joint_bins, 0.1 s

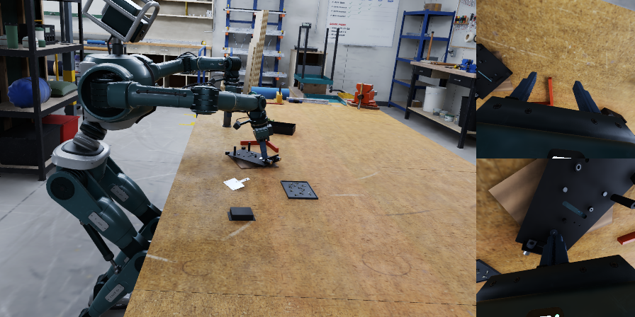R joints 91 10 -100 68 -94 69 -125, 582 2 40, 24 11 -97, -10 99 9, 3. L joints 103 58 -93 106 -81 95 -132, 440 270 142, 0 -1 -100, 0 100 -1, 72. Torso joints 264. Base. Camera 430 -1579 511, 3 95 -30, 100 -1 6

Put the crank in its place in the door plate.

128 128 128 128 128 128 128 1 128 128 128 128 128 128 128 167 128 128 128 128
